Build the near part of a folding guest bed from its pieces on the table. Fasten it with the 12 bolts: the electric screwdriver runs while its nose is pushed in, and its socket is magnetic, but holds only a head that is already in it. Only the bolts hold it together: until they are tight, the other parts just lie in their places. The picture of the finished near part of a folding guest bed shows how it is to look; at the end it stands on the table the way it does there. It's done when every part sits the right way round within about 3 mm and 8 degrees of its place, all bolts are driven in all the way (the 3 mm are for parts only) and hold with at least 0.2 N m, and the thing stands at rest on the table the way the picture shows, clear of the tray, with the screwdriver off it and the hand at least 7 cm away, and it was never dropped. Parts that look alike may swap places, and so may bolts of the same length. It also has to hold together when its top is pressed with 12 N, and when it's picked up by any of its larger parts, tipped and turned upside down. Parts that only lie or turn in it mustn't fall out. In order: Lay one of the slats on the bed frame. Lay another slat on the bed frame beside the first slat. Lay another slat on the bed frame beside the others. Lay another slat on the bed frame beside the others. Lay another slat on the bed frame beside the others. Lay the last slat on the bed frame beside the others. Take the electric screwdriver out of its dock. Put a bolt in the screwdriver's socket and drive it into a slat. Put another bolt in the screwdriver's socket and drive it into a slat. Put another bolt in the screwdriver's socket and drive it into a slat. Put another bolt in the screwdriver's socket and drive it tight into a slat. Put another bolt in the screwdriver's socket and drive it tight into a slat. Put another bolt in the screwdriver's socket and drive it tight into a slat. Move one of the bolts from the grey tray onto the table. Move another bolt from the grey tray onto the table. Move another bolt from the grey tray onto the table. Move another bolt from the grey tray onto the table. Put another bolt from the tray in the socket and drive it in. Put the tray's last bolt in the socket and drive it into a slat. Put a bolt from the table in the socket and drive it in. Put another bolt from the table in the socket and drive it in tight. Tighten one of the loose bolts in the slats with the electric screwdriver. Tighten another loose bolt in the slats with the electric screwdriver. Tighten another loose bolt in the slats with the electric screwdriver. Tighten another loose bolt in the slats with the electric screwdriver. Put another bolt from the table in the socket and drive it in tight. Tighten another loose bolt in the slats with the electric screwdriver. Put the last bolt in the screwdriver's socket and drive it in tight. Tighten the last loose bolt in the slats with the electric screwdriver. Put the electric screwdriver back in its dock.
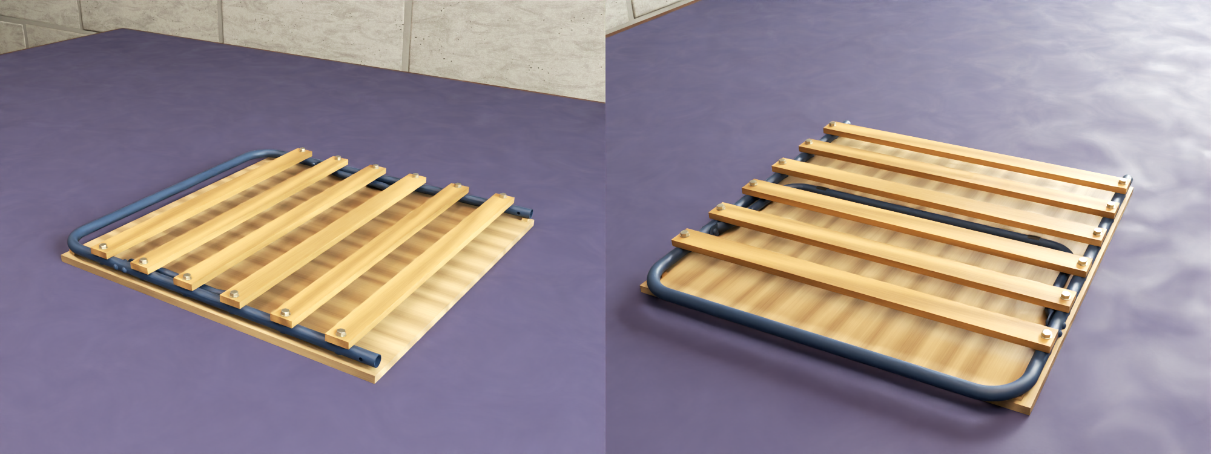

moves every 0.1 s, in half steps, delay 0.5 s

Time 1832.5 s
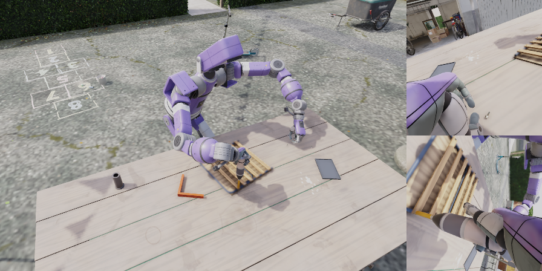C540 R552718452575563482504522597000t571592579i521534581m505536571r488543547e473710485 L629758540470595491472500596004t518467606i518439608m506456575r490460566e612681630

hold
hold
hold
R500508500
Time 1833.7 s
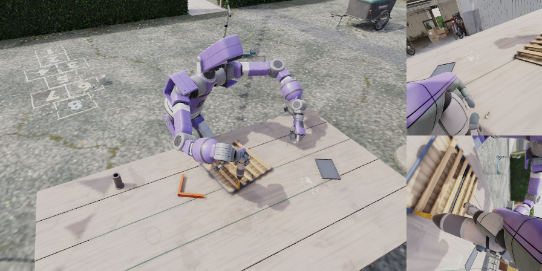C540 R552719452575564482504523597000t571593579i521534581m505536571r488543547e473711485 L629758540470595491472500596004t518467606i518439608m506456575r490460566e612682630

hold
hold
R499506498
hold
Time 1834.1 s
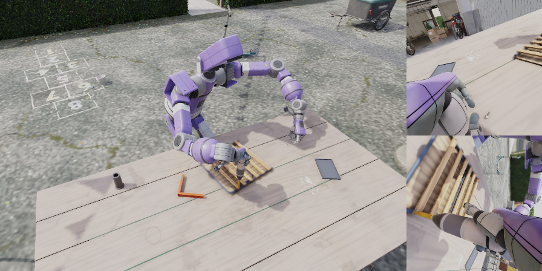C540 R552720452575564482504523597000t571593579i521534581m505536571r488543547e473711485 L629758540470595491472500596004t518467606i518439608m506456575r490460566e612682630

hold
hold
hold
hold
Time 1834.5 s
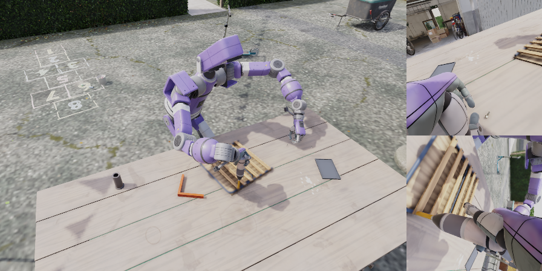C540 R552720452575564482504523597000t571593579i521534581m505536571r488543547e473711485 L629758540470595491472500596004t518467606i518439608m506456575r490460566e612682630

hold
hold
R500508500
hold
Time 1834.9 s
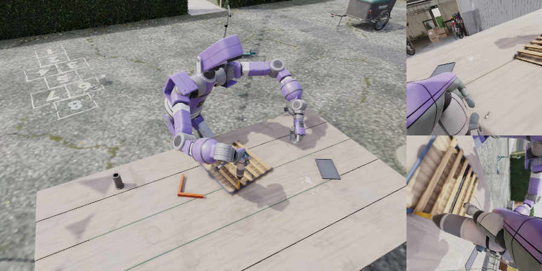C540 R552720452575564482504523597000t571593579i521534581m505536571r488543547e473711485 L629758540470595491472500596004t518467606i518439608m506456575r490460566e612682630

hold
hold
hold
hold
